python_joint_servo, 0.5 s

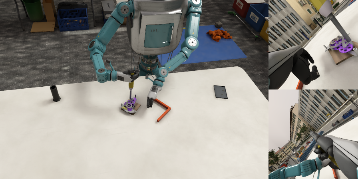R joints 34 42 -16 80 137 -68 4, 508 -215 999, -34 94 4, 94 34 5, 0, tips 69 94 79, 22 40 71, 6 34 61. L joints 70 -12 -87 47 12 -34 63, 614 -170 794, 30 -18 -94, -81 48 -35, 3, tips 17 -34 107, 18 -61 108, 6 -43 74. Torso joints 261. Base. Camera 1457 -477 1876, -67 16 -72, 20 98 4
right.servo_j([0.593, 0.738, -0.287, 1.395, 2.383, -1.186, 0.075])
right.gripper.move(0.000)
right.move_thumb(0.069, 0.094, 0.079)
right.move_index(0.022, 0.040, 0.071)
right.move_middle(0.006, 0.034, 0.061)
left.servo_j([1.216, -0.208, -1.525, 0.821, 0.211, -0.596, 1.094])
left.gripper.move(0.003)
left.move_thumb(0.017, -0.034, 0.107)
left.move_index(0.018, -0.061, 0.108)
left.move_middle(0.006, -0.043, 0.074)
torso.move(0.261)
base.move(0.000, 0.000, 0.000)

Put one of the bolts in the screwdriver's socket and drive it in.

right.servo_j([0.578, 0.711, -0.286, 1.344, 2.395, -1.205, 0.050])
right.move_thumb(0.064, 0.096, 0.080)
right.move_index(0.022, 0.041, 0.064)
right.move_middle(0.005, 0.038, 0.055)
left.servo_j([1.219, -0.218, -1.526, 0.800, 0.221, -0.586, 1.086])
left.move_thumb(0.018, -0.033, 0.107)
left.move_index(0.018, -0.060, 0.108)
torso.move(0.260)
